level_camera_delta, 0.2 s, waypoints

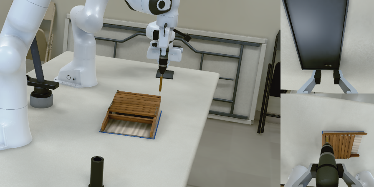R 138 462 1835, 0 100 0, -14 0 -99, 37. L 189 712 2483, 0 100 0, -99 0 11, 25. Camera 751, 3 34 94, 100 -8 0

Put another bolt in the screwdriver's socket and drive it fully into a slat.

R497510499500500500465 L500500500500500500500
